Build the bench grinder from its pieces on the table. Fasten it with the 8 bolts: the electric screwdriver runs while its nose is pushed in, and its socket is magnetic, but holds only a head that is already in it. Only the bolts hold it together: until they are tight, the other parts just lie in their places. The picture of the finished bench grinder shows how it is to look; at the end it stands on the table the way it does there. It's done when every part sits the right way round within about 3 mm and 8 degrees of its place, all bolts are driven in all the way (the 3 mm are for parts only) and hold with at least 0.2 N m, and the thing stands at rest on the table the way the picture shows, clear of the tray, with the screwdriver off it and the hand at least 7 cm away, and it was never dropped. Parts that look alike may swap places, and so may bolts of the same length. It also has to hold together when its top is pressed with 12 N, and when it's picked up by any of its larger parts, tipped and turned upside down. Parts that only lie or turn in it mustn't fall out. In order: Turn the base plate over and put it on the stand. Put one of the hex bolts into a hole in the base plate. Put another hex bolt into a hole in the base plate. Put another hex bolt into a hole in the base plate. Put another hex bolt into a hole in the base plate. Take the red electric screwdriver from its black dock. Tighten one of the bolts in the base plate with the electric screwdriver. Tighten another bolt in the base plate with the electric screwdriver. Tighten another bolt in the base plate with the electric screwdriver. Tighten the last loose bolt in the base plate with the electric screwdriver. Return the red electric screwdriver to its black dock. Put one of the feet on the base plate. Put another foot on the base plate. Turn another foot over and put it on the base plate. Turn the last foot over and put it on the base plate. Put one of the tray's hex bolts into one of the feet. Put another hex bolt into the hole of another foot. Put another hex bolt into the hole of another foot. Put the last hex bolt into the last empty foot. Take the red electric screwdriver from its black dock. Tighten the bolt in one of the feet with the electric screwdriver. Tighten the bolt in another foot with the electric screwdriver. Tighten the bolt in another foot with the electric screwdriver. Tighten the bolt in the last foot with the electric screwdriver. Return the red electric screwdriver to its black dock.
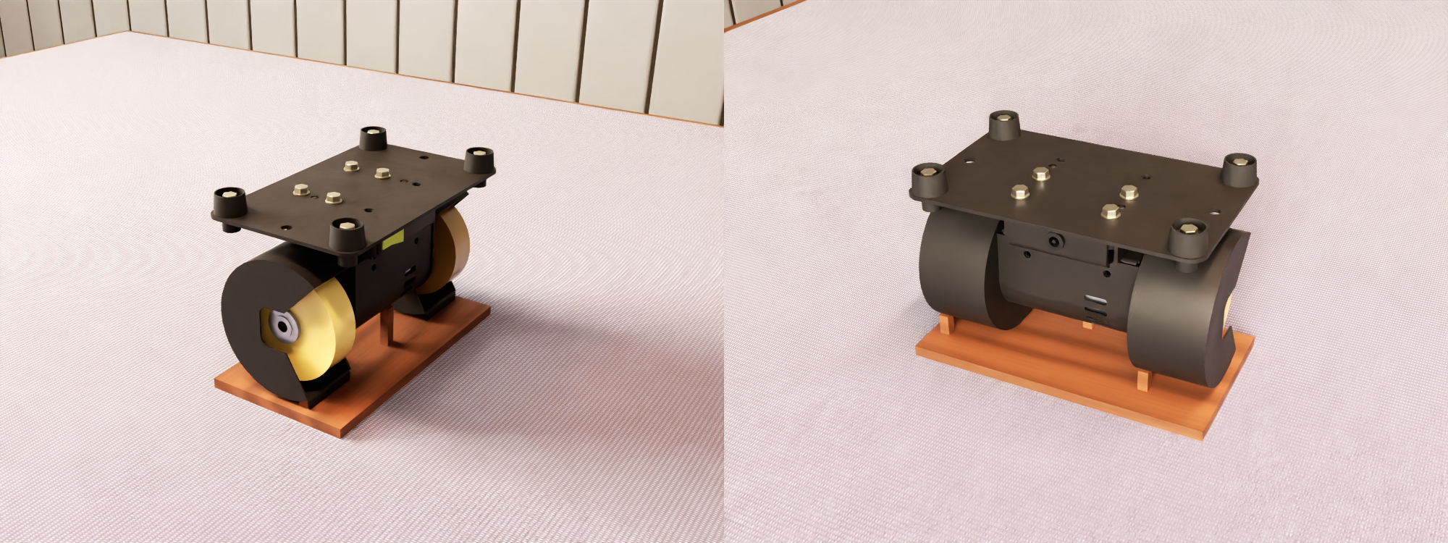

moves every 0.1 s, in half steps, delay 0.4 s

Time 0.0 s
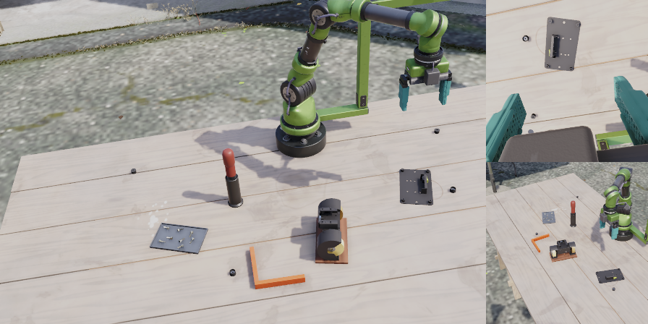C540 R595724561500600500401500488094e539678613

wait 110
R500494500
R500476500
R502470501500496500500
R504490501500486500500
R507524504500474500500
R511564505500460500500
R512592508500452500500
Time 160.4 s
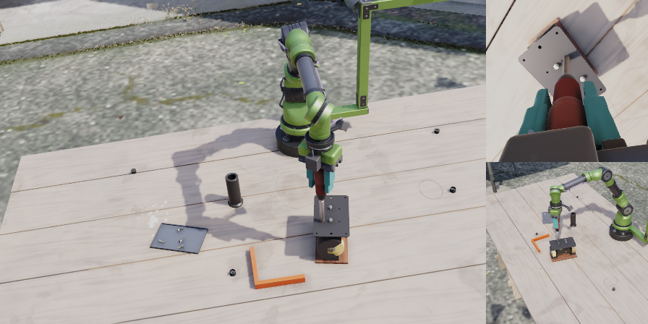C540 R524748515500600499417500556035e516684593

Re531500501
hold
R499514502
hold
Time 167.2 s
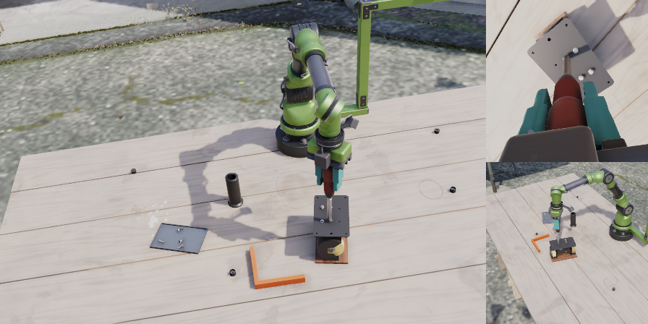C540 R529746514499600500417499556035e522684592

R502514501
hold
R498512501
hold
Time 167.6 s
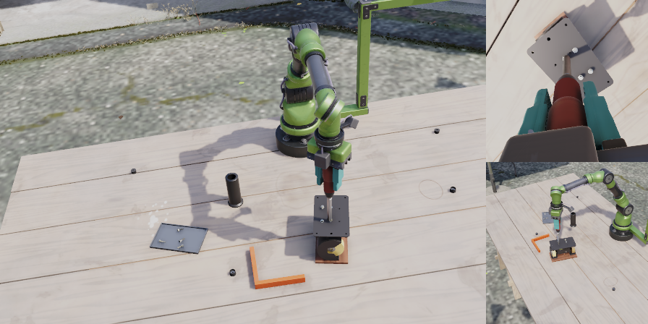C540 R529746514499600500417499556035e522684592

hold
hold
hold
hold
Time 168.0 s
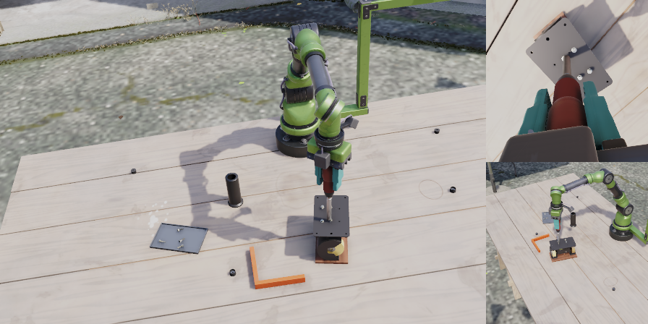C540 R529746515499600500417499556035e522684592

hold
hold
hold
hold
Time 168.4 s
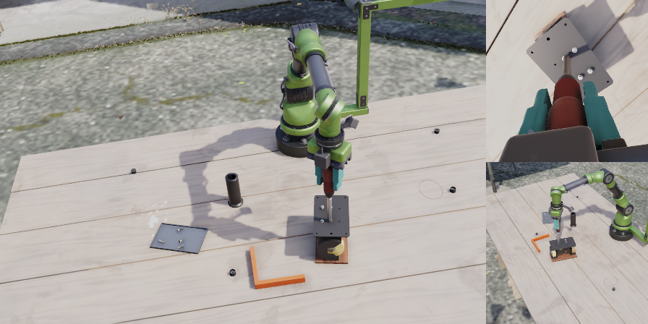C540 R529746515499600500417499556035e522684592

hold
hold
R498514501
hold
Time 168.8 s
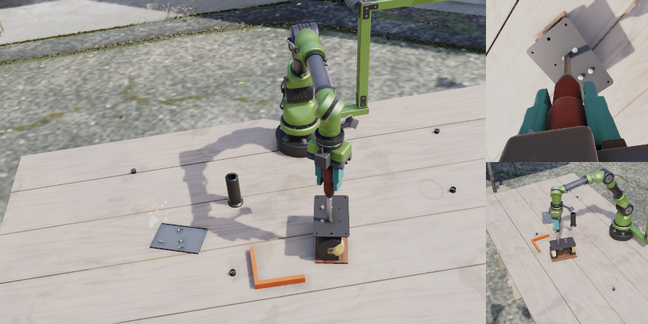C540 R529746514499600500417499556035e522684592

R504512501
hold
hold
hold
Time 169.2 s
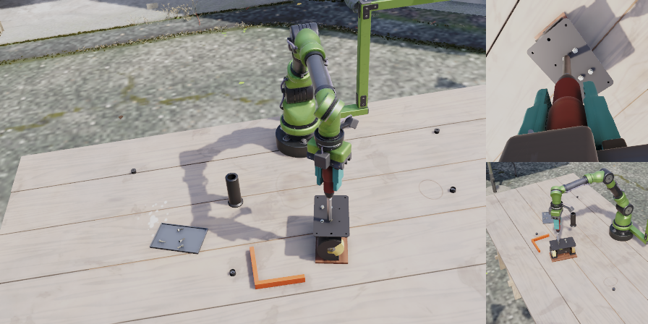C540 R529746514499600500417499556035e522684592

hold
hold
hold
hold
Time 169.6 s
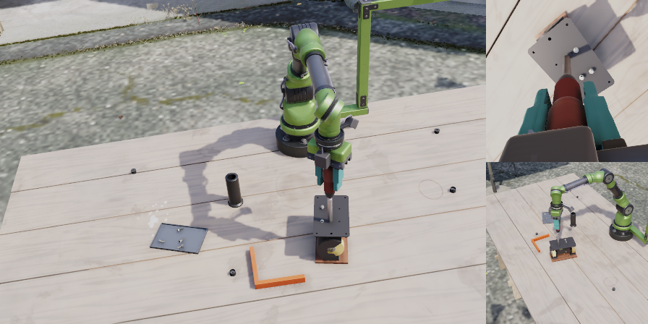C540 R529746514499600500417499556035e522684592

Re513498504
hold
hold
hold
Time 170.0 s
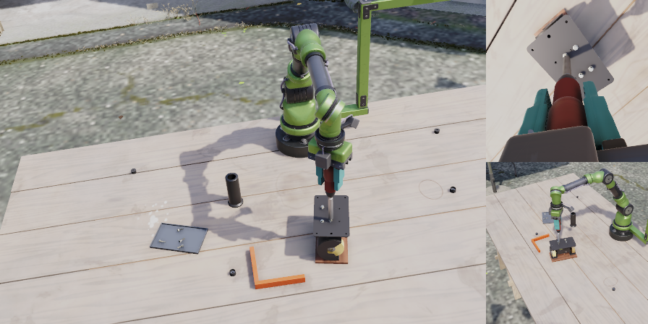C540 R529746514500600500417500555035e522684592

hold
hold
R501512498
hold
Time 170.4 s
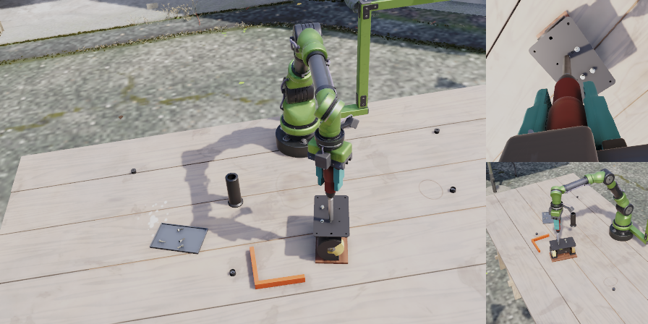C540 R529746514500600499417500556035e524684592

R499512502
hold
hold
hold
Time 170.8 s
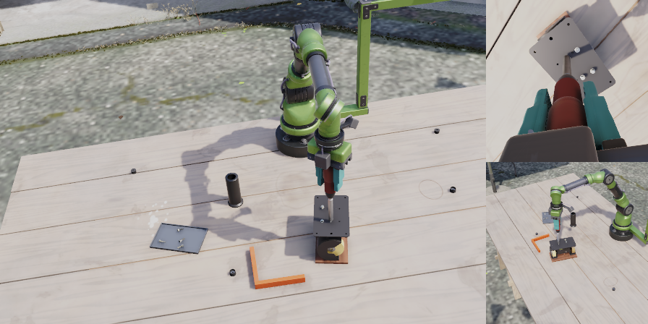C540 R529746514500600499417500556035e524684592

R497512503
hold
hold
hold
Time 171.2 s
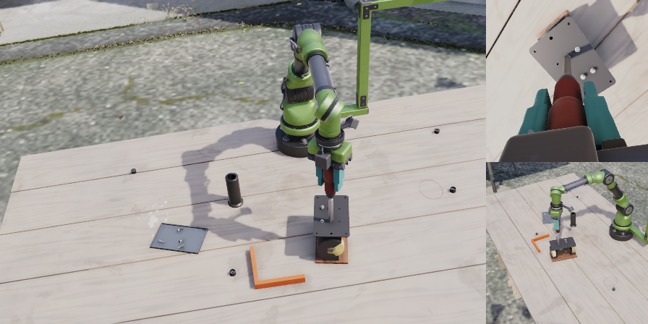C540 R529746514500600499417500556035e524684592

R498512501
hold
R502512501
hold
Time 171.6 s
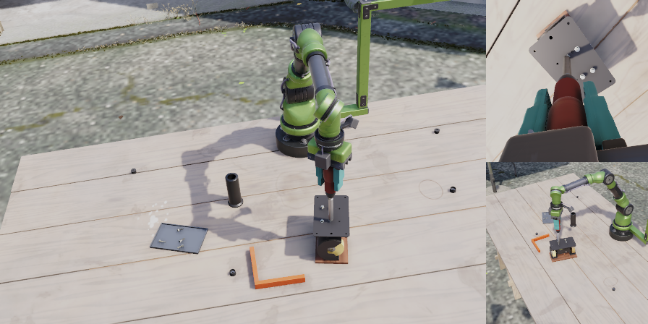C540 R529746514500600499417501556035e524684592

R501514504
hold
R502512501
R497512503
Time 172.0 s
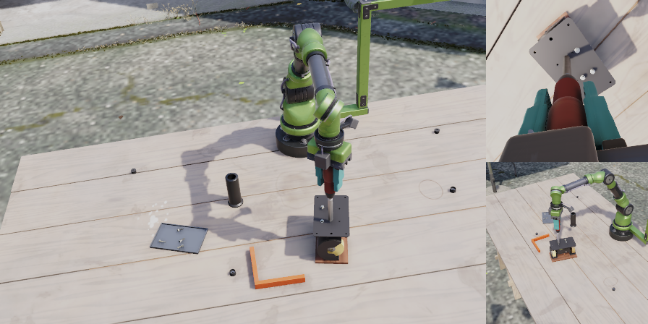C540 R529746514499600499417500556035e524684592

hold
R498512501
R495514503
R501512502
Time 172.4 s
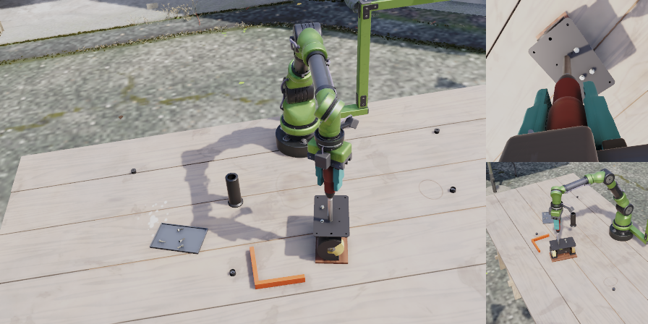C540 R529746514500600499417500556035e524684592

R501512498
hold
R498512499
R504512499
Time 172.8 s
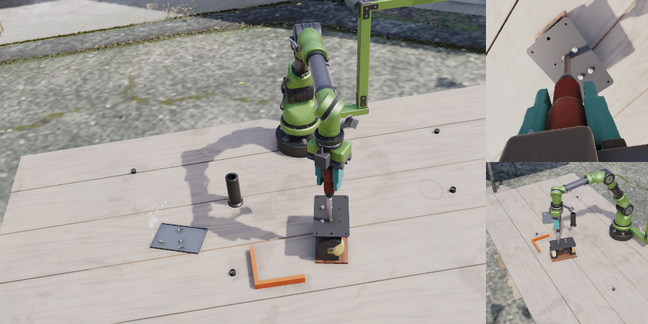C540 R529746515500600500417500556035e524684592

R504512499
R502512501
R503512505
R505512506
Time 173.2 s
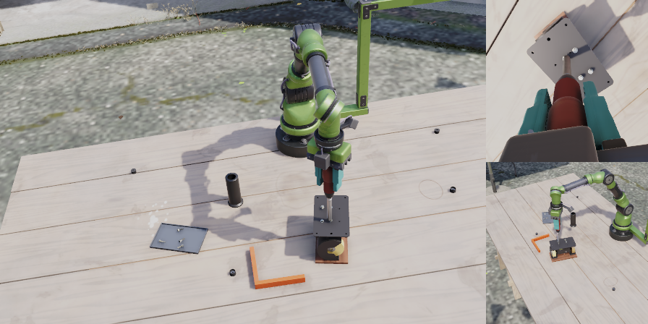C540 R529746514499600500417499556035e524684592

R503512505
R499512504
R498510501
R498510499
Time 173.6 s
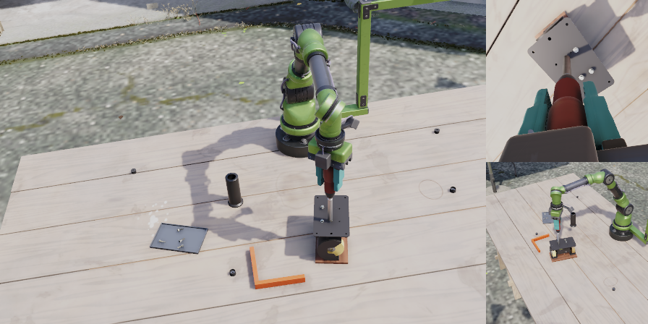C540 R529746514499600500417499556035e524684592

hold
R499512502
hold
hold
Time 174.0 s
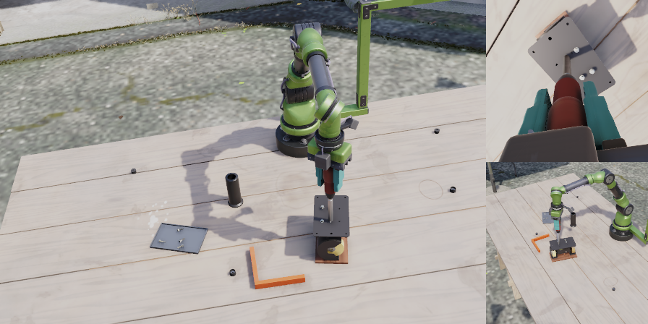C540 R529747514500600499417500556035e524684592

R499510502
R499512502
hold
hold
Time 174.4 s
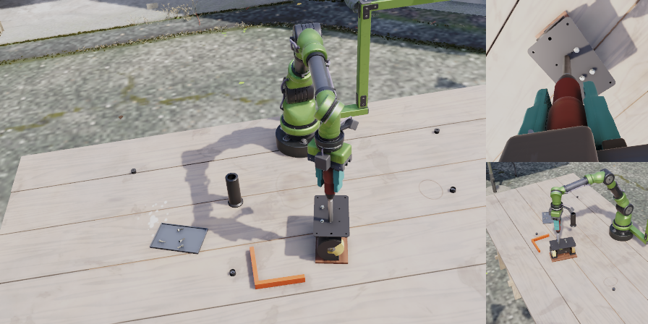C540 R529747514500600499417500556035e524684592

hold
hold
hold
hold
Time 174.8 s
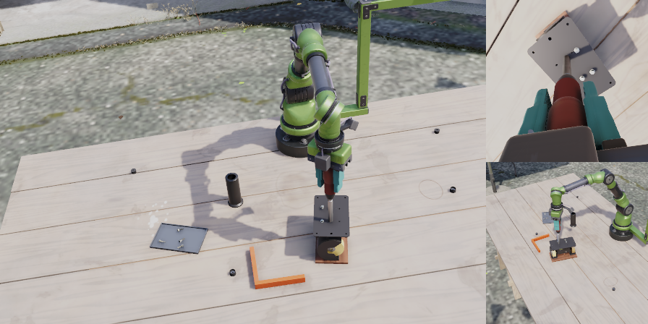C540 R529747514500600499417500556035e524684592

hold
hold
hold
R499512502
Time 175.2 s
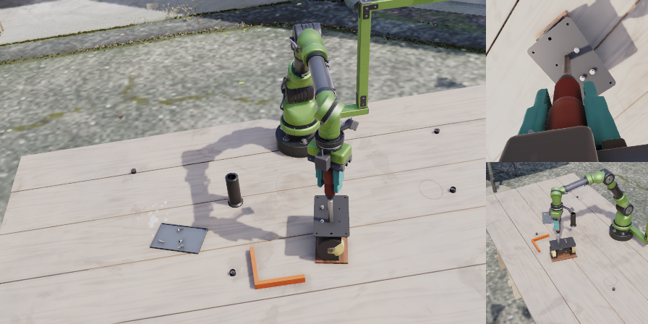C540 R529747514500600499417500556035e524684592

hold
hold
R499512502
hold
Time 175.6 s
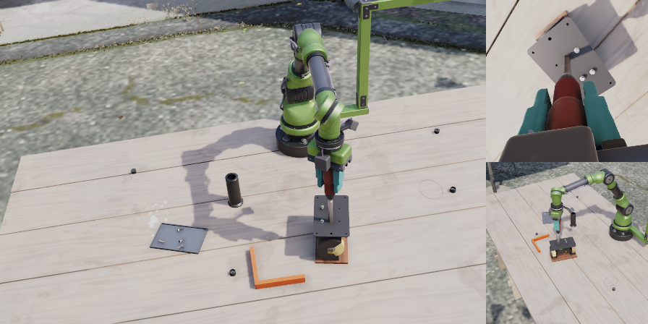C540 R529747514500600499417500556035e524684592

hold
R499512502
hold
R499514502
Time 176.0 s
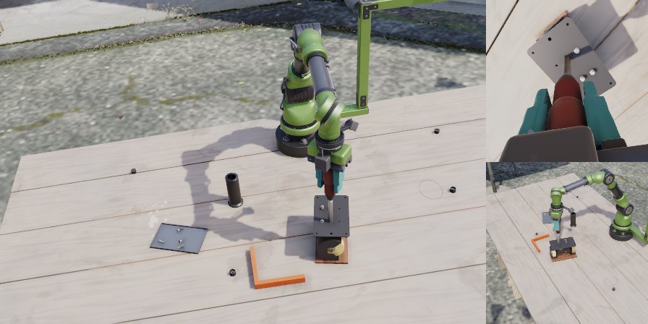C540 R529748514500600499417500556035e524684592

hold
hold
R499512502
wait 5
Re509502499
hold
hold
hold
R499508502
R499502502
R500492500
R500480500
R499474502
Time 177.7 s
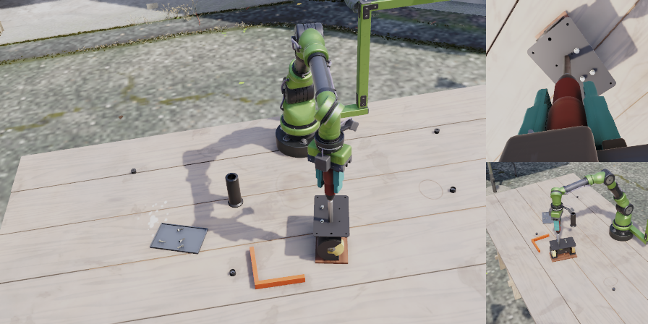C540 R529748514500600499417500556035e525684592

R502476507
R507486517
R516492536
R520494544
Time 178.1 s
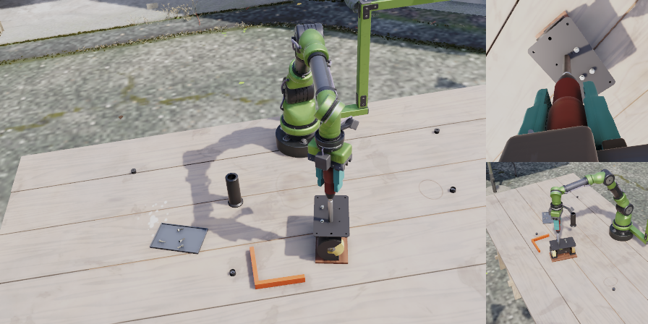C540 R529746514500600500417500556035e525684592

R516496536
R508496521
R503498509
hold
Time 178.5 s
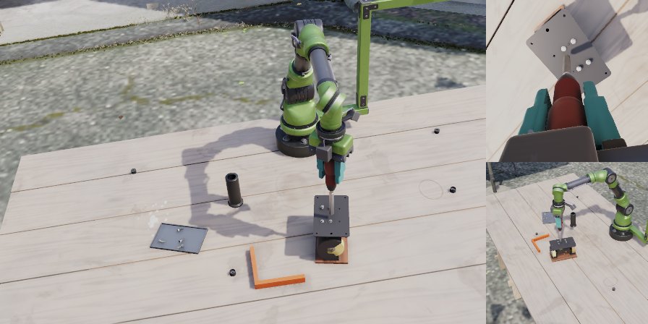C540 R531742518500600500417500556035e525682596

hold
hold
hold
hold
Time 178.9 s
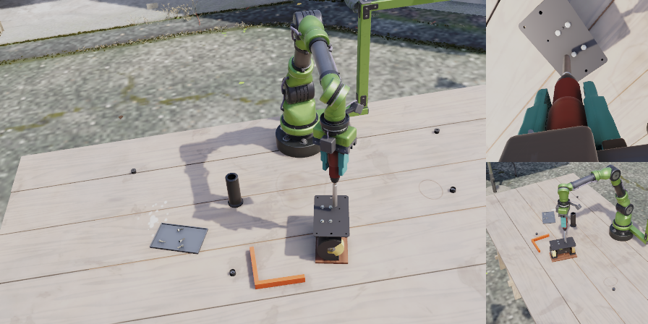C540 R533742524500600500417500556035e525679601

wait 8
R492502506
R481508513
R482510511
R493512504
R499512502
R499512502
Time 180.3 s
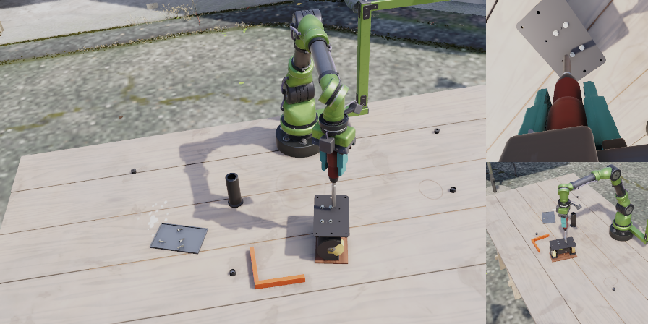C540 R532743525500600500417500556035e525679601

R500512500
R500514500
hold
R499508502
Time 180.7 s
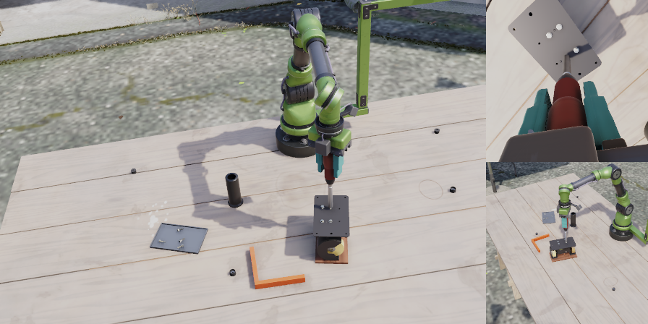C540 R530745526500600500417500556035e524679603

R499508502
R499510502500498500500
R499510502
R499510502500500500500
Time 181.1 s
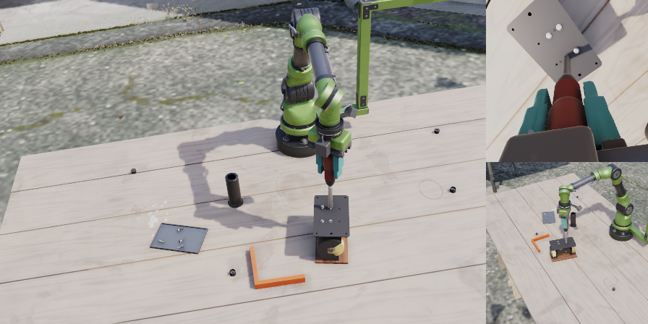C540 R530746526500600500417500556035e524679603

R499510502
R499512502
hold
hold
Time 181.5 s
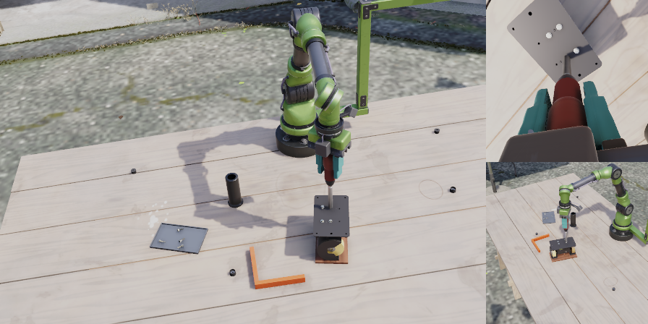C540 R530746526500600499416500555035e524678603

hold
hold
R499510502
hold
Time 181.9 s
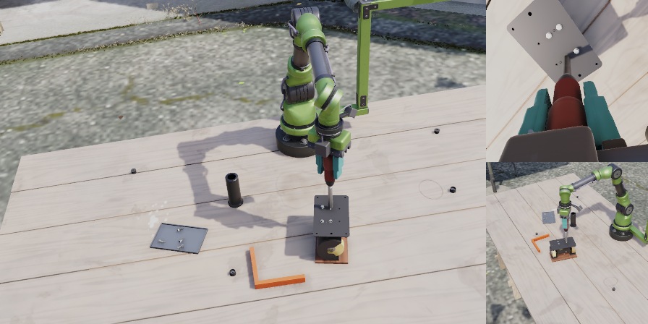C540 R530747526500600499417501555035e524678604

R499512502
hold
hold
hold
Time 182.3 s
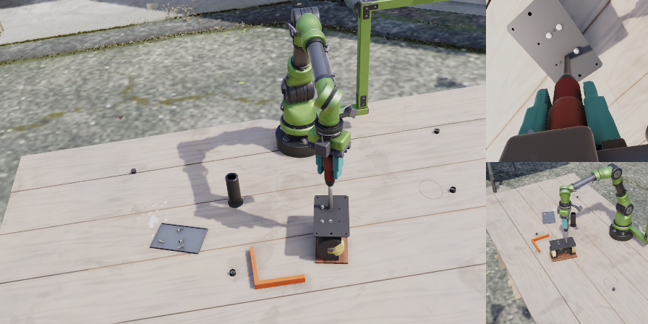C540 R530747526500600499417501555035e524678604

hold
hold
R500512500
hold
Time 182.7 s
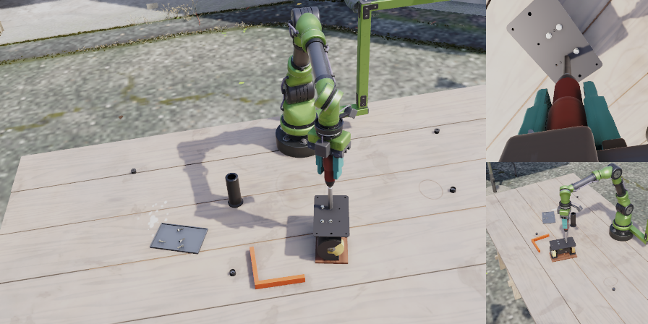C540 R530747526500600499417501555035e524678604

hold
R499510502
hold
R499510502
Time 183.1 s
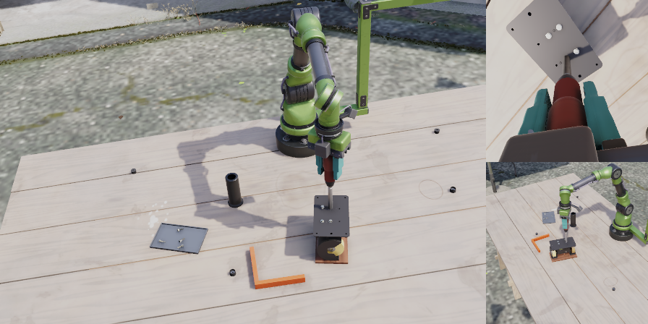C540 R530747526500600499417501555035e524678604

R499512502
hold
hold
hold
